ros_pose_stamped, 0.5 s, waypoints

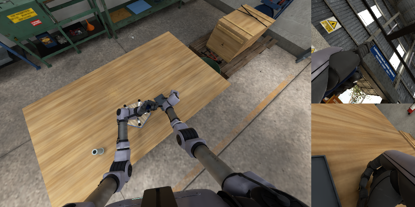R 602 -202 -2, 1 0 -100, 92 -40 1, 0, tips 15 39 109, 21 52 110, 5 44 74, -11 40 66, -27 37 59. L 370 -32 361, -62 -71 35, -72 33 -61, 0, tips 67 -95 79, 22 -45 77, 5 -43 75, -11 -41 74, -28 -45 74. Base. Camera 216 -7 890, 36 -4 -93, -12 -99 0
right_pose: {position: {x: 0.6023, y: -0.2024, z: -0.0018}, orientation: {x: 0.836, y: 0.549, z: 0.003, w: 0.003}}
right_gripper: {position: 0.0000}
right_thumb: {thumb_x: 0.0150, thumb_y: 0.0390, thumb_z: 0.1086}
right_index: {index_x: 0.0213, index_y: 0.0524, index_z: 0.1102}
right_middle: {middle_x: 0.0050, middle_y: 0.0436, middle_z: 0.0740}
right_ring: {ring_x: -0.0113, ring_y: 0.0400, ring_z: 0.0658}
right_little: {little_x: -0.0270, little_y: 0.0375, little_z: 0.0594}
left_pose: {position: {x: 0.3698, y: -0.0319, z: 0.3605}, orientation: {x: 0.041, y: -0.571, z: 0.576, w: 0.584}}
left_gripper: {position: 0.0000}
left_thumb: {thumb_x: 0.0669, thumb_y: -0.0945, thumb_z: 0.0791}
left_index: {index_x: 0.0216, index_y: -0.0453, index_z: 0.0769}
left_middle: {middle_x: 0.0050, middle_y: -0.0430, middle_z: 0.0753}
left_ring: {ring_x: -0.0113, ring_y: -0.0414, ring_z: 0.0740}
left_little: {little_x: -0.0283, little_y: -0.0451, little_z: 0.0742}
base: {forward: 0.0000, left: 0.0000, turn_left: 0.000}

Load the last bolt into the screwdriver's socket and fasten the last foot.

right_pose: {position: {x: 0.6020, y: -0.2023, z: -0.0024}, orientation: {x: 0.836, y: 0.549, z: 0.002, w: 0.002}}
right_thumb: {thumb_x: 0.0163, thumb_y: 0.0423, thumb_z: 0.1065}
right_index: {index_x: 0.0213, index_y: 0.0494, index_z: 0.1076}
right_middle: {middle_x: 0.0050, middle_y: 0.0437, middle_z: 0.0695}
right_ring: {ring_x: -0.0113, ring_y: 0.0401, ring_z: 0.0613}
right_little: {little_x: -0.0270, little_y: 0.0375, little_z: 0.0560}
left_pose: {position: {x: 0.3696, y: -0.0319, z: 0.3610}, orientation: {x: 0.039, y: -0.572, z: 0.576, w: 0.582}}
left_thumb: {thumb_x: 0.0643, thumb_y: -0.0954, thumb_z: 0.0795}
left_index: {index_x: 0.0216, index_y: -0.0450, index_z: 0.0738}
left_middle: {middle_x: 0.0050, middle_y: -0.0434, middle_z: 0.0708}
left_ring: {ring_x: -0.0113, ring_y: -0.0426, ring_z: 0.0709}
left_little: {little_x: -0.0285, little_y: -0.0449, little_z: 0.0729}
base: {forward: 0.0000, left: 0.0001, turn_left: 0.000}
